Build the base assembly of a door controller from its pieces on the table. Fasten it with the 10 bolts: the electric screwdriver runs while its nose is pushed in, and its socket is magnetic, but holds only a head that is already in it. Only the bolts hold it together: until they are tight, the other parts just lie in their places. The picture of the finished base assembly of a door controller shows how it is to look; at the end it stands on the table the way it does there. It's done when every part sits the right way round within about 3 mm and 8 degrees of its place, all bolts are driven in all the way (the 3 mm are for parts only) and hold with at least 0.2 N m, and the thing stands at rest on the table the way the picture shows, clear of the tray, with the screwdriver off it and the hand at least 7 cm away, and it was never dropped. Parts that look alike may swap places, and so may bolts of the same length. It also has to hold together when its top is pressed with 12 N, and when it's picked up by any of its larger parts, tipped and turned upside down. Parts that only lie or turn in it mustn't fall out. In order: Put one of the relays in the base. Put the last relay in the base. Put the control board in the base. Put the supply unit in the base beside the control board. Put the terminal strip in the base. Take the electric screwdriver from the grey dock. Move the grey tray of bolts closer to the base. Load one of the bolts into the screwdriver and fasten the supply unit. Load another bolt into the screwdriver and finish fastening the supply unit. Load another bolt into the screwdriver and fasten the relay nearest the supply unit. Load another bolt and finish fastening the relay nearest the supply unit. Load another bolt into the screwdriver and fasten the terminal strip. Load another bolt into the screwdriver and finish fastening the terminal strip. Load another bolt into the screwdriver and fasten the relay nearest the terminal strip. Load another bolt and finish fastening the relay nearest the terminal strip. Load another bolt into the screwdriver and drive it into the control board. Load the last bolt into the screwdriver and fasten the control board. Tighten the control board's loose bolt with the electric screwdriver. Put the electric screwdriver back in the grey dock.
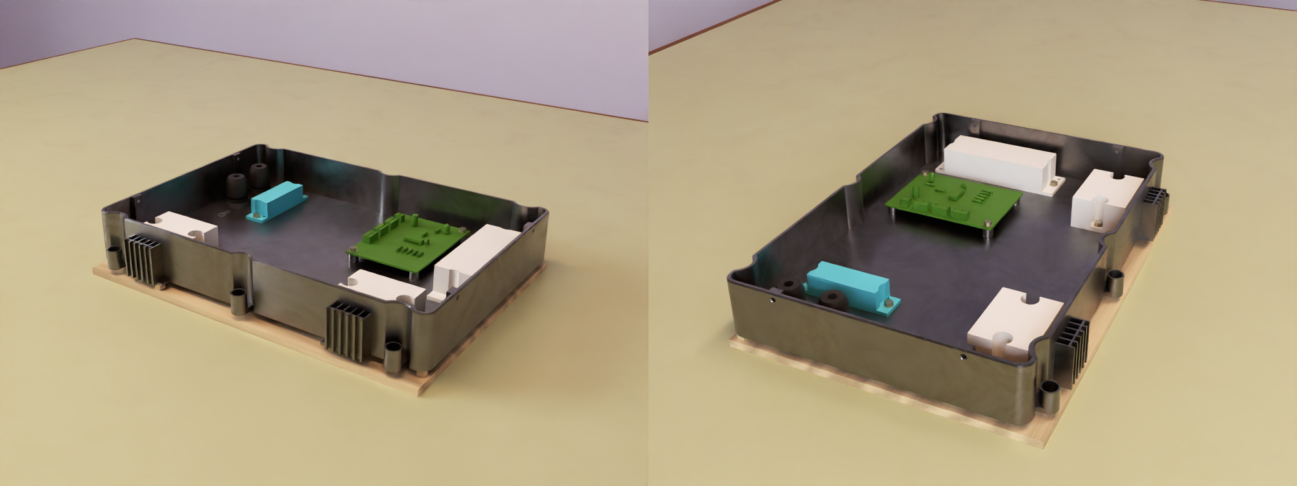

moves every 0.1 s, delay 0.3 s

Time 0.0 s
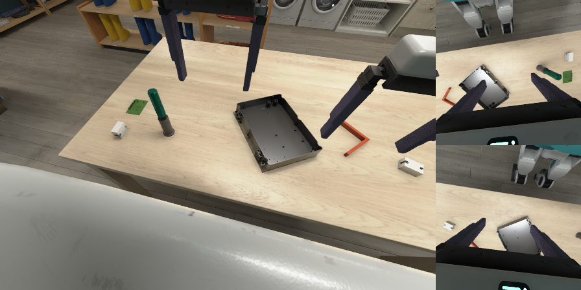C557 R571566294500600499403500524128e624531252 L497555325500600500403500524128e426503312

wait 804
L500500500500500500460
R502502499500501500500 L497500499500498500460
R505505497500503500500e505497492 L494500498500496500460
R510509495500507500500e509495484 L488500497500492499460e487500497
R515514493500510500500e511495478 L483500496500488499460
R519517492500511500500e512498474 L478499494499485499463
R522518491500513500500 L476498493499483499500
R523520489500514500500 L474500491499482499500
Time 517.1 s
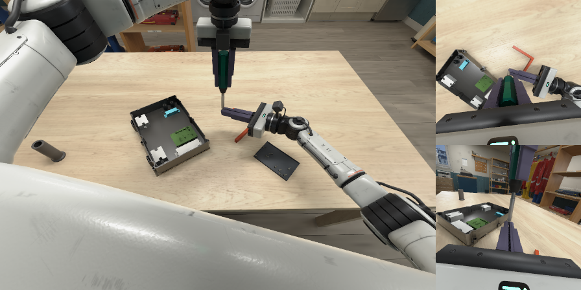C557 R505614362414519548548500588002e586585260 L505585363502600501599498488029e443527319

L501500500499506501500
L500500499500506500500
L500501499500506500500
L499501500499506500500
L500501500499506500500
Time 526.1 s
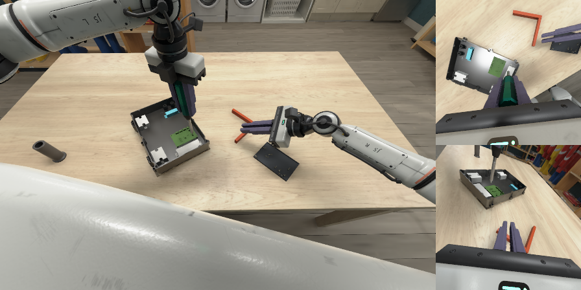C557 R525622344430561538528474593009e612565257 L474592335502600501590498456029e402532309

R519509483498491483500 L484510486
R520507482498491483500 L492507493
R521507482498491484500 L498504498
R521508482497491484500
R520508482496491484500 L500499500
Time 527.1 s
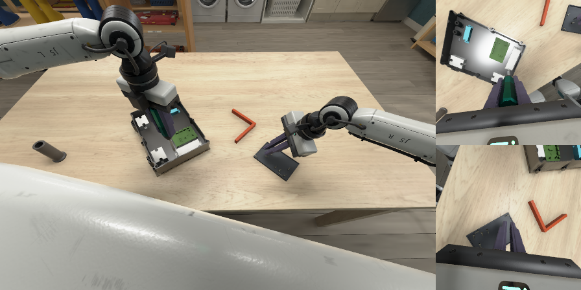C557 R547631324471594515479479595009e616549260 L462599324502600500590498456029e390535300

R518505482494490487500
R516504485495492488500
R512503489496494491500
R508502493498496494500
R504501496499498497500
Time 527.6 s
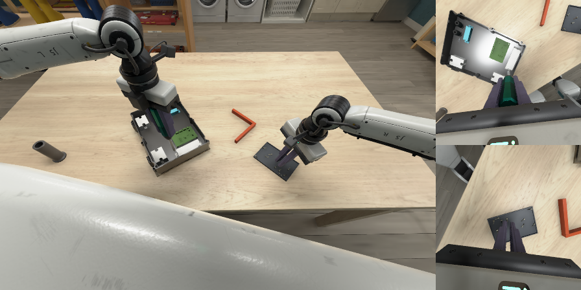C557 R557634315494600502458496591009e614545263 L462599324502600500590498456029e390535300

R501500498
hold
hold
hold
hold
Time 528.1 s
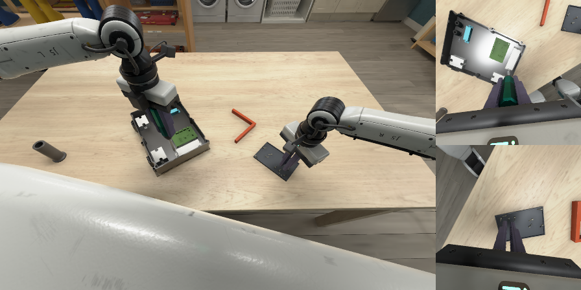C557 R560634313499600500455500589009e613545264 L462599324502600500590498456029e390535300

hold
hold
hold
hold
hold
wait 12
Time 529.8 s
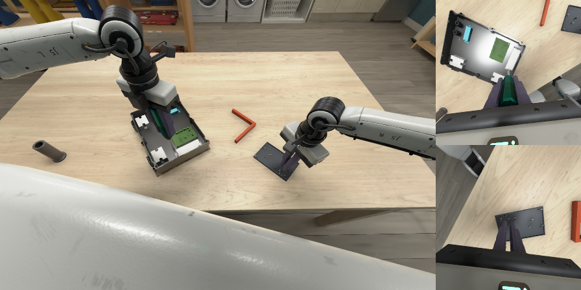C557 R560634313499600500455500589009e613545264 L462599324502600500590498456029e390535300

hold
hold
hold
hold
hold
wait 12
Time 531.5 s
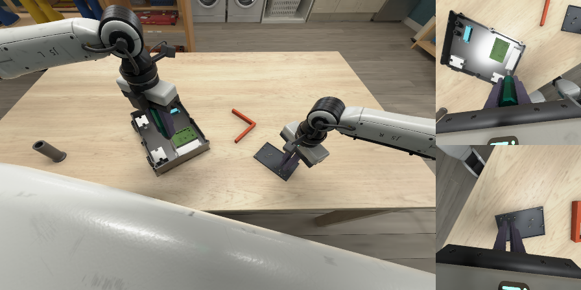C557 R560634313499600500455500589009e613545264 L462599324502600500590498456029e390535300

hold
hold
hold
hold
hold
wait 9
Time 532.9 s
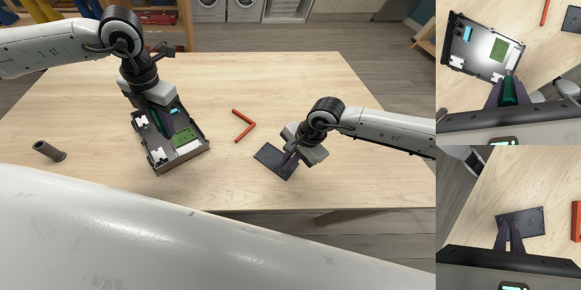C557 R560634313499600500455500589009e613545264 L462599324502600500590498456029e390535300

hold
hold
hold
hold
hold
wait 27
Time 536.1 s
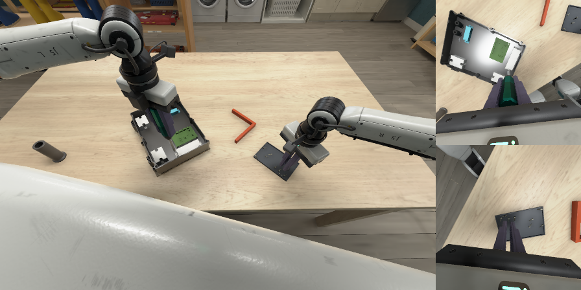C557 R560634313499600500455500589009e613545264 L462599324502600500590498456029e390535300

hold
hold
hold
hold
hold
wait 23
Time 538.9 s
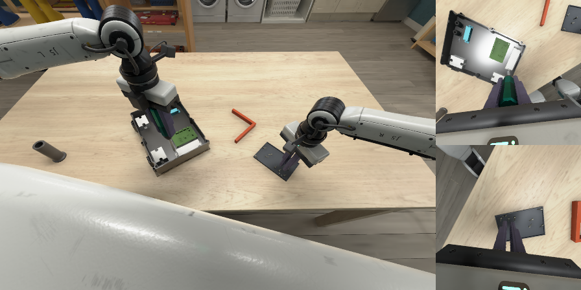C557 R560634313499600500455500589009e613545264 L462599324502600500590498456029e390535300

hold
hold
hold
hold
hold
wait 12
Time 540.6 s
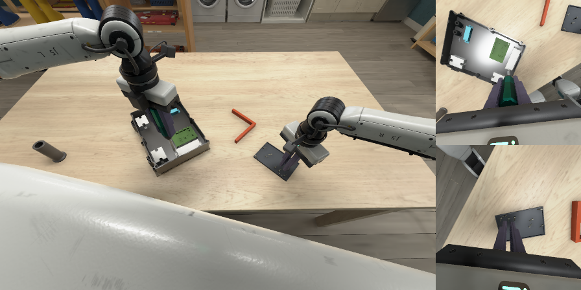C557 R560634313499600500455500589009e613545264 L462599324502600500590498456029e390535300

hold
hold
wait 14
R500502500 L500503500
R500504500 L499508500
R500507500 L499512500
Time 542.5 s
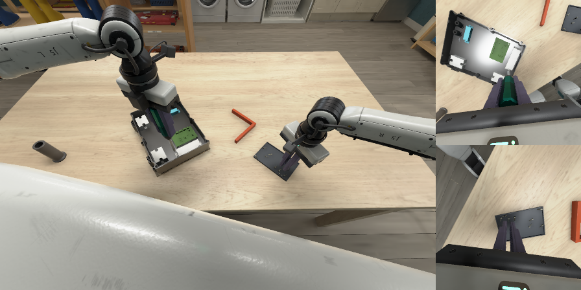C557 R560634313499600500455500589009e613545264 L462599324502600500590498456029e390535300

R500510501 L499515500
R500511501500501500500 L500514501e500502500
R500509500 L500511500
R500506500 L500507500
R500504500500500500497 L499504500
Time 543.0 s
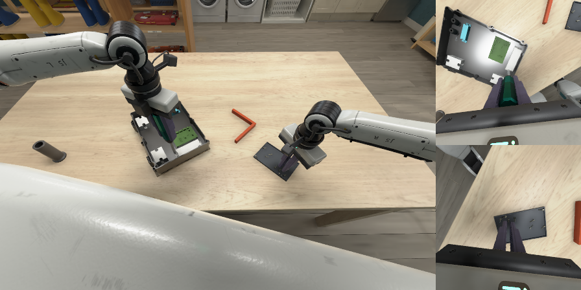C557 R560638313499600499455500589009e612547265 L462606325502600500590498456029e390537300

L499503499
R499501499500500500497 L500502499
R499500500500500500497 L501501499
R500500500500500500497 L503500500
L502500501
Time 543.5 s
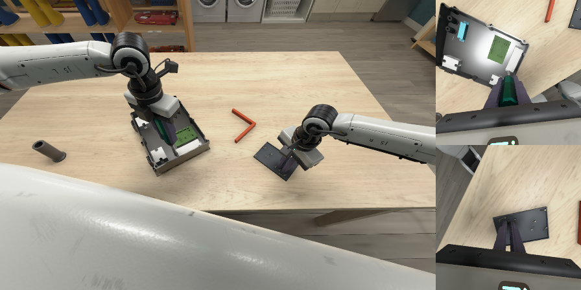C557 R560640313500600499455500590003e612548265 L462609325502600500590498456029e390538300

L500500502
L499500501
L499500499
L500500499
L501500501
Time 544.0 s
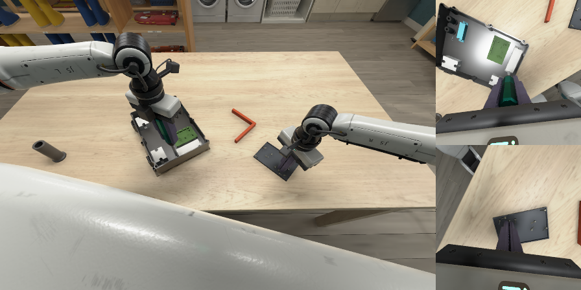C557 R559640313499600499455500590002e612548265 L462609325502600500590498456029e390538300

hold
L498499500
L498500500
L500501500
hold
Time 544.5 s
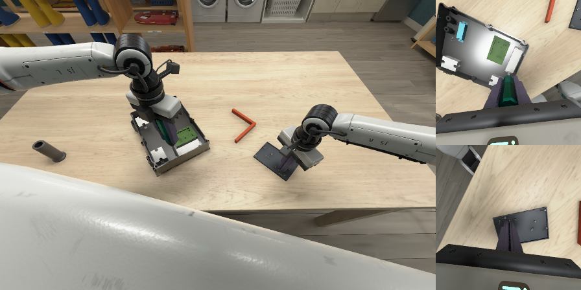C557 R559640313499600499455500590002e612548265 L462609325502600499590498456029e390538300

hold
L500499500501500501500
hold
hold
hold
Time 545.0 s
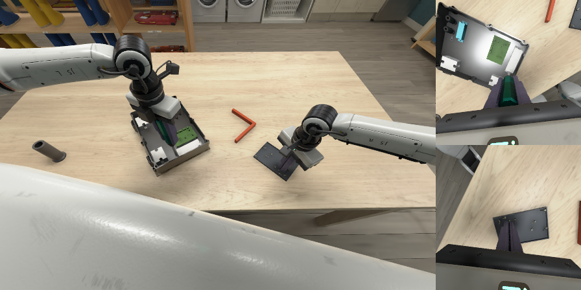C557 R560640313500600499455500590002e612548265 L462610325502600500590498456029e390538300

hold
hold
hold
hold
hold
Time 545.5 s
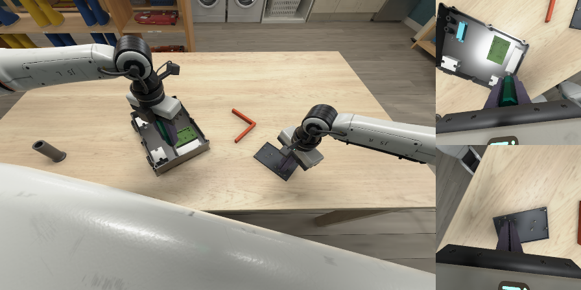C557 R560640313500600499455500590002e612548265 L462610325502600500590499456029e390538300

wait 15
R500499500
R500496500 L499501500
R499492501500500501500 L499502500
R496488503501502503500 L500504500
R492486506502504505500 L500505500
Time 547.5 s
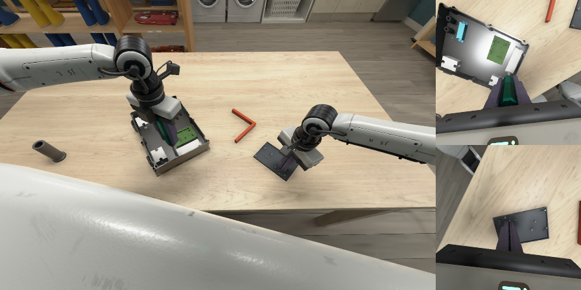C557 R559640313500600499455500590002e612547265 L462610325501600500590499456029e390538300

R488487511503506507500 L499506500
R483490515504507510500 L499506501
R480493517505509513500e503502496
R478494518505510514500 L499505500
R478494518505510514500
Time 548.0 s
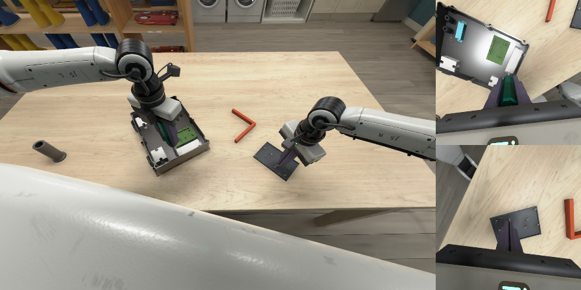C557 R555633317491599503462493592002e613546264 L462611325502600500590498456029e390539301

R478494519505510514500
R478494519504510515500
R479494519504510515500
R479493519504509515500
R478492519503509516500
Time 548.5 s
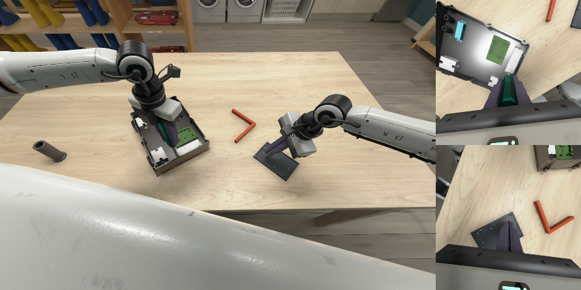C557 R543630327467593516484478596002e614550261 L462612325502600500590498456029e390539301

R478493519502509516500
R479493520502508516500
R479493520502508516500
R480493519501508516500
R480493519501507517500
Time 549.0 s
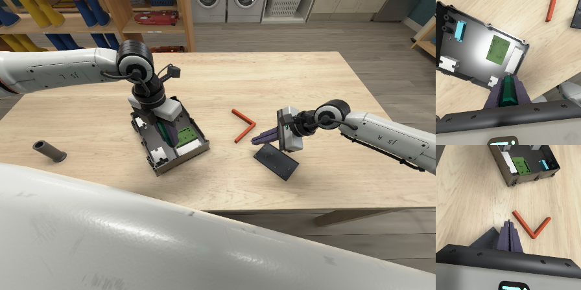C557 R531626337445579528509472596002e613558260 L462612325502600500590498456029e390539301

R480492519501507517500
R480492519501507517500
R481492519500506517500 L499505500
R481492518499505517500
R480492518499505517500
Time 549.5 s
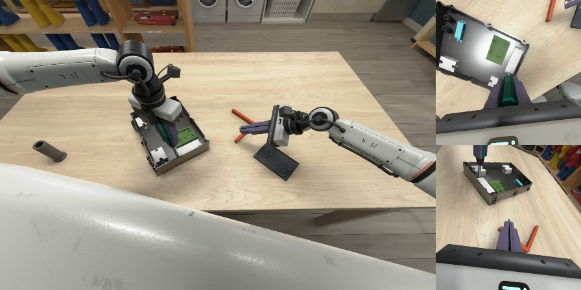C557 R520621348428558538530477592002e607569259 L462612325502600500590498456029e390539301

R480493519499505517500
R482493518499504517500
R484494516499504515500
R487495513500504512500
R490496509500503508500
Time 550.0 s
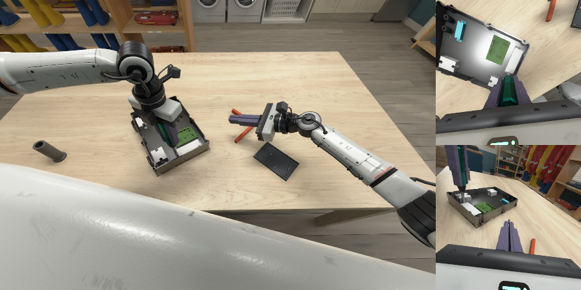C557 R510617358417533544544491589002e593581260 L462612325502600500590498456029e390539301

R494498505499501505500
hold
R499500501500500501500
hold
R500500500 L499504501
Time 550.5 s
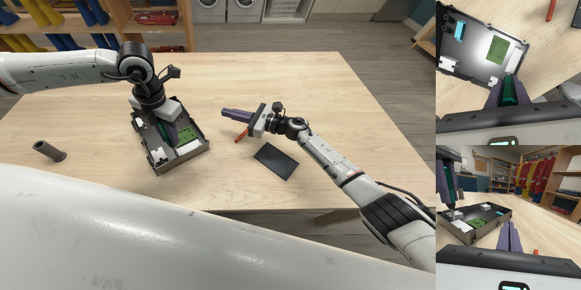C557 R505615363414519548548500588002e585586261 L462612325502600500590498456029e390539301

hold
L499504500
L499504500
hold
hold
